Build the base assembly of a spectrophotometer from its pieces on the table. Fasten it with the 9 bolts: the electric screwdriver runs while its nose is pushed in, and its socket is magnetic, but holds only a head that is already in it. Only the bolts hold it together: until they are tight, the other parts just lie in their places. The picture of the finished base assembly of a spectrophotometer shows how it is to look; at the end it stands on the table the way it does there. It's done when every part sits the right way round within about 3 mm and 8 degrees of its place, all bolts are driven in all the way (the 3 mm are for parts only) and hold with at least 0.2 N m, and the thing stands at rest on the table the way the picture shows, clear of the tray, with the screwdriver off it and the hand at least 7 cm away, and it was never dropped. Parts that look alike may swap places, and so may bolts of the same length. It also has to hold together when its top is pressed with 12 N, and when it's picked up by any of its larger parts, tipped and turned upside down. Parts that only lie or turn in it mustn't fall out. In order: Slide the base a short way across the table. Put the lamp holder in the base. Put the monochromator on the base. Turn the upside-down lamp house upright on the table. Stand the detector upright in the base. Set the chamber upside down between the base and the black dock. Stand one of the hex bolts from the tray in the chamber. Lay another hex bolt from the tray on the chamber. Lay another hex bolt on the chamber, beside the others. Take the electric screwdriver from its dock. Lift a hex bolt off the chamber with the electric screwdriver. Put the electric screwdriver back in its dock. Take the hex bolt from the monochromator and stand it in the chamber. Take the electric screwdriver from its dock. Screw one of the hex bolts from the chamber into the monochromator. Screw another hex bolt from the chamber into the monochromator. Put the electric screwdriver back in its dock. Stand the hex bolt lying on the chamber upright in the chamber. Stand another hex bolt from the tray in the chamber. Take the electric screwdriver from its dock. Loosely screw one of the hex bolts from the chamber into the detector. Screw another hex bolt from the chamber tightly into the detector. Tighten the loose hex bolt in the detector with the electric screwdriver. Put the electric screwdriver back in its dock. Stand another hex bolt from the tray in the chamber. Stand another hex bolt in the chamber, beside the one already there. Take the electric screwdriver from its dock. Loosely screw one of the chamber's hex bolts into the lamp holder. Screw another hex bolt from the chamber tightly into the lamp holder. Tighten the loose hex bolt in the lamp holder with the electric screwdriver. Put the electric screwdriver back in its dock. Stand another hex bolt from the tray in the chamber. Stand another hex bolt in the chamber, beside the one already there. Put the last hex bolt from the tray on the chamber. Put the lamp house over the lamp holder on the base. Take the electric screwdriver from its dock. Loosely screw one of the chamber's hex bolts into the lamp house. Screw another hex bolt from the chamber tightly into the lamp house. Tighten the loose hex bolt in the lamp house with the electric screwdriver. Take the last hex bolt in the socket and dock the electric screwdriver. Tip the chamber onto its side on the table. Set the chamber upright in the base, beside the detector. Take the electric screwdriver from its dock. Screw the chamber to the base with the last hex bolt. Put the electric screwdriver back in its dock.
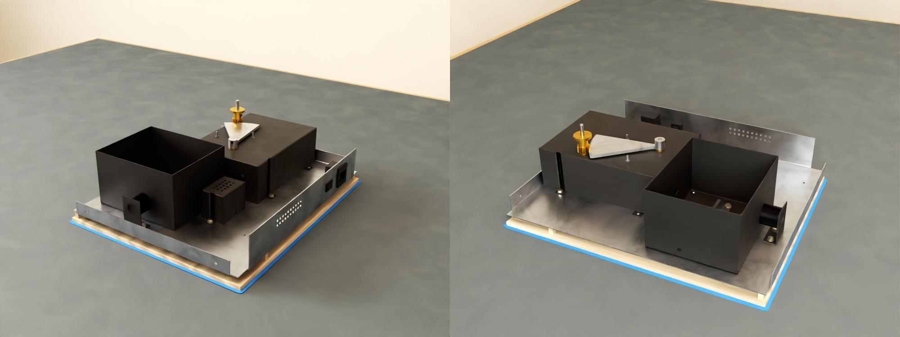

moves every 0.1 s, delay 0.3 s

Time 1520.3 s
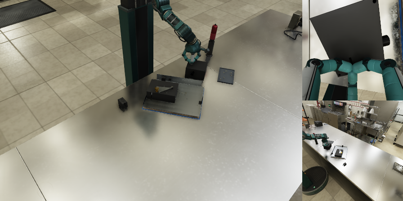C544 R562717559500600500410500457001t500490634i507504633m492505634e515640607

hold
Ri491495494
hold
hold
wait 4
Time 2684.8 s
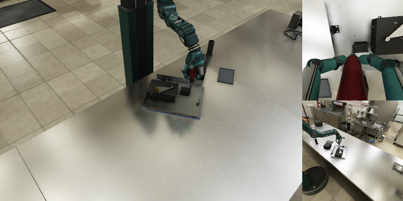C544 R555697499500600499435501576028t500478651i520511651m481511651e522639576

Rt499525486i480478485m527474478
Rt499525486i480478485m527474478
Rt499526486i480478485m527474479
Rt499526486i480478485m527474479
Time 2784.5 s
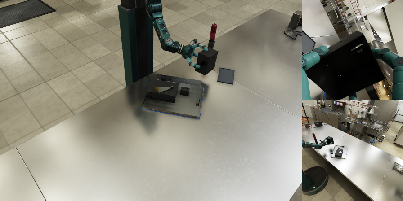C544 R577696541578494437448439441103t500436652i544525652m443533653e507655622

R493485476492486510500i468483491
R494485476493486510500i468483491m540476494
R493485475494486511500i468483491m540476494
R493485476494486511500i468483491m540476494
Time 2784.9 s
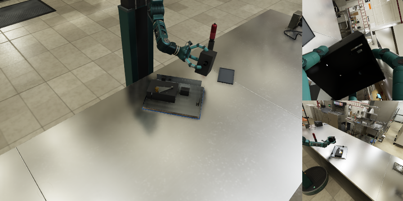C544 R574690532590502455472426439103t500436652i544525652m443533653e509655608

R493485477494486511500i468483491m540476494
R493486477494486511500i468483491m539476494
R493485477494486511500i468483491m539475494
R493485477494486511500i468483491m539475494
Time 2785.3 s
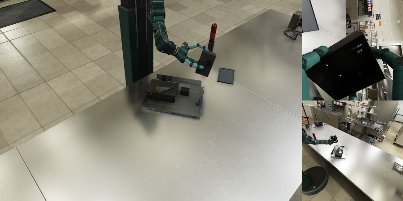C544 R571685522595516475498419442103t500436652i544525652m443533653e510651591

R493485478494487511500i468484491m539475494
R494484478495487511500i468484491m539475494
R493483478495487512500i468484491m539475494
R493483479494487512500i468484491m539474494
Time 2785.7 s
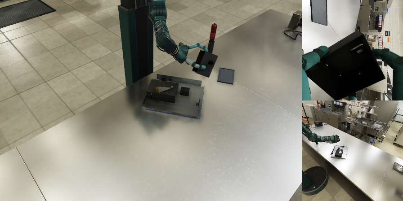C544 R567679513595531493523416451103t500436652i543525652m443533653e511643574

R493484480494487512500i468484491m539474494
R494484480494487513500i468484491m538474494
R493483480494488513500i468484491m538474494
R493482481494488513500i468484491m538474494
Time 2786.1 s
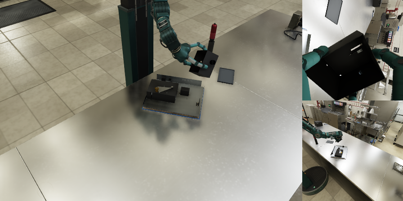C544 R564673504588547508547419464103t500436652i543525652m443533653e514631558

R493481483494489514500i468484491m538474494
R493480485494489515500t499532497i468484491m538473494
R493480486494490515500t499532497i468484491m538473493
R493480486494491515500t499532497i468484491m538473493
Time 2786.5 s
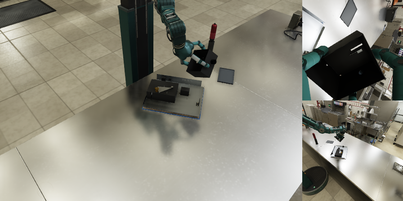C544 R560666496573565519568429481103t500436652i543525652m443533653e519617547

R493480487494491515500t499532497i469484491m538473493
R493478488493491515500t499532497i469484491m538473493
R493478489493492515500t499532497i469485491m538473493
R492478490493492516500t499532497i469485492m538472493
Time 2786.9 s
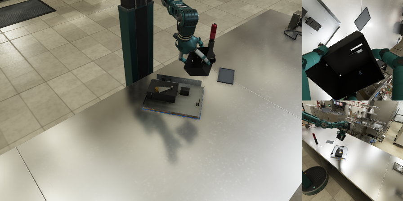C544 R556659490553581523584446497103t500436652i543525652m443533653e525604541

R492478491493492516500t499532497i469485492m538472493
R492478491492492515500t499532497i469485492m539472493
R492479492492493515500t499532497i469485492m539472493
R492480494492494515500t499532497i470485492m539472493
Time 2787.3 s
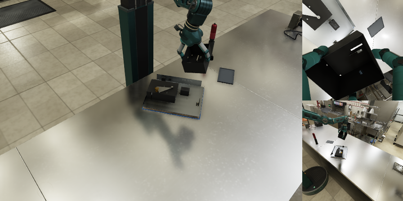C544 R552650486530594519594468512103t500436652i543525652m443533653e532596540

R494482496493495512500t499532497i470485492m539472493
R495486497495496509500t499533497i470485492m539471493
R496492498497498505500t499533497i470485492m539471493
R499496499499499502500t499533497i470486493m539471493
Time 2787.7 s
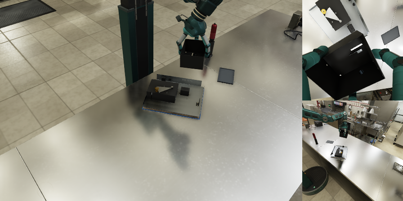C544 R548642483508599511597490524103t500436652i543525652m443533653e537595541

R500499501t499532497i470486492m539471492
Rt499532497i470486493m539471493
Rt499532497i471486493m539471493
Rt499533497i471486493m539471493
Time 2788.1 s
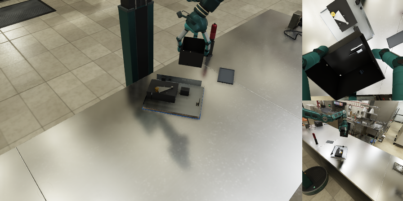C544 R547640482502600509596495526103t500436652i543525652m443533653e539595542

Rt499533497i471486493m539471493
Rt499533497i471486493m538471493
Rt499532497i471486493m538471493
Rt499532497i471486493m538470493
Rt499533497i471487493m539470492
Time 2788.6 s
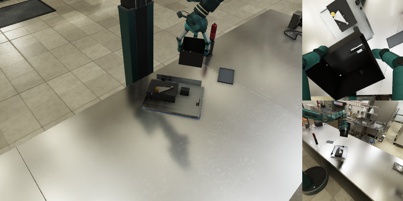C544 R547640482502600509596495526103t500436652i543525652m443533653e539595542

Rt499533497i472487493m539470492
Rt499532497i472487493m538470493
Rt499532497i472487493m537470493
Rt499532497i472487493m538470493
Rt499533497i472487493m538470492
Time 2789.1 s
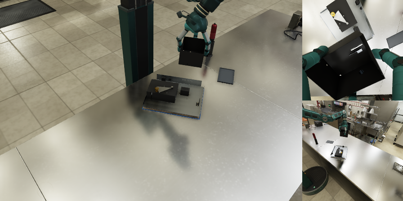C544 R547640482502600509596495526103t500436652i543525652m443533653e539595542

Rt499533497i472487493m538470492
Rt499532497i472487494m538470493
Rt499532497i473488494m537470493
Rt499532497i473488494m537470493
Rt499533497i473488494m537470493
Rt499533497i473488494m537469493
Rt499532497i473488494m537469493
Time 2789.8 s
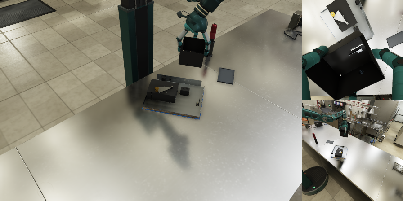C544 R547640482502600509596495526103t500436652i543525652m443533653e539595542

Rt499532497i473488494m537469493
Rt499532497i473488494m537469493
Rt499532497i473488494m537469493
Rt499532497i474488494m537469492
Rt499533497i474489494m537469492
Rt499532497i474489494m537469492
Rt499532497i474489494m536469493
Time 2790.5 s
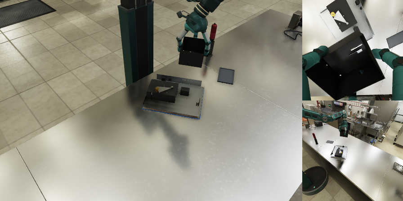C544 R547640482502600509596495526103t500436652i544525652m443533653e539595542

Rt499532497i474489494m536469493
Rt499532497i474489495m536469493
Rt499532497i474489495m536469493
Rt499532497i475489495m536469493
Rt499532497i475489495m536469493
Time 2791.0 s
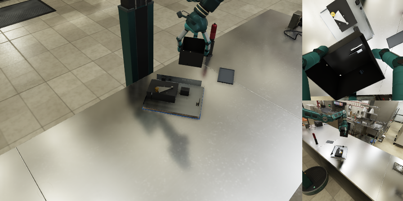C544 R547640482502600509596495526103t500436652i544525652m443533653e539595542

Rt499532497i475489495m536469493
Rt499532497i475490495m536469493
Rt499532497i475490495m536469493
Rt499532497i475490495m536468493
R500501500t499532497i475490495m535468493
R500505500t499532497i475490495m535468493
R500511500t499532497i476490495m535468493e500512500
